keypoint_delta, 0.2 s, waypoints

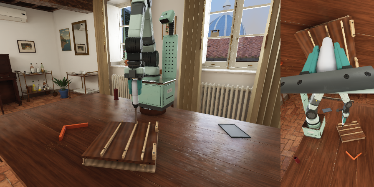R -26 178 743, 1 100 2, 97 -1 -26, 34. Camera 406, 0 24 97, 100 1 0

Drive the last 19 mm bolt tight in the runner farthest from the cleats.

R500497500533499491467500509
